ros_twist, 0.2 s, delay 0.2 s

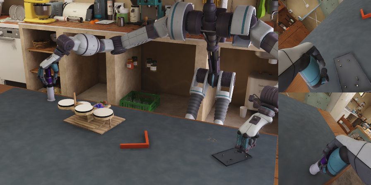R 583 -830 886, -1 0 -100, 72 -70 -1, 25, tips 22 36 153, 33 80 154, 9 83 153. L 781 362 830, 0 0 -100, -91 42 0, 0, tips 24 -44 134, 27 -72 136, 9 -54 93. Base. Camera 2017 472 1547, -84 -41 -37, -44 90 0

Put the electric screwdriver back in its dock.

right_twist: {linear: {x: 0.000, y: 0.000, z: 0.000}, angular: {x: 0.00, y: 0.00, z: 0.00}}
right_gripper: {position: 0.029}
right_thumb: {thumb_x: 0.000, thumb_y: -0.013, thumb_z: 0.002}
right_index: {index_x: 0.001, index_y: 0.011, index_z: 0.001}
right_middle: {middle_x: -0.003, middle_y: 0.009, middle_z: 0.002}
left_twist: {linear: {x: 0.000, y: 0.000, z: 0.000}, angular: {x: 0.00, y: 0.00, z: 0.00}}
left_gripper: {position: 0.000}
left_thumb: {thumb_x: 0.000, thumb_y: 0.000, thumb_z: 0.000}
left_index: {index_x: 0.000, index_y: 0.000, index_z: 0.000}
left_middle: {middle_x: 0.000, middle_y: 0.000, middle_z: 0.000}
cmd_vel: {linear: {x: 0.000, y: 0.000}, angular: {z: 0.00}}
